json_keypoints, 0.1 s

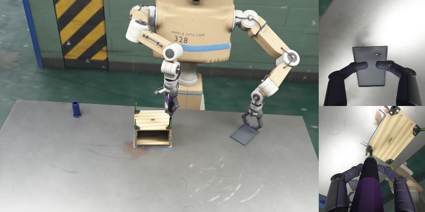R 436 -100 275, -5 6 -100, -82 -57 0, 26, tips 0 -26 145, 0 17 145. L 305 354 34, 0 1 -100, 64 77 1, 16, tips 0 16 128, 0 -16 129. Base. Camera 1726 -138 1416, -75 -1 -66, -4 100 3
{"right": {"points": [441.4, -107.6, 394.7, 454.9, -87.3, 274.9, 416.7, -113.6, 275.1], "thumb": [0.0, -25.8, 145.5], "index": [0.0, 17.2, 145.3]}, "left": {"points": [305.0, 353.2, 154.2, 316.9, 367.8, 34.4, 293.7, 340.0, 34.1], "thumb": [0.0, 16.5, 128.4], "index": [0.0, -16.3, 128.8]}, "base": [0.0, 0.0, 0.000]}

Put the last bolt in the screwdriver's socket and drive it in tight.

{"right": {"points": [441.3, -107.9, 391.2, 447.9, -92.4, 271.4, 422.4, -109.9, 271.7], "thumb": [0.0, 0.8, 134.5], "index": [0.0, -18.9, 125.2]}, "left": {"points": [304.6, 352.0, 172.6, 310.6, 360.5, 52.6, 297.8, 345.1, 52.6], "thumb": [0.0, 5.5, 123.4], "index": [0.0, -0.3, 119.8]}, "base": [0.0, 0.1, 0.000]}
